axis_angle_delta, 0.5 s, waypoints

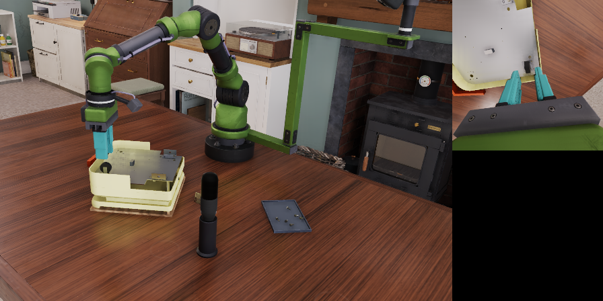R 498 9 917, 0 -1 -100, 80 60 -1, 29. Camera 1057 870 1362, -70 -59 -40, -66 75 5

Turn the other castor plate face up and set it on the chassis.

position: 0.0 0.0 0.9; rotation: -0.96 0.29 0.03 0.1; gripper: 3.0
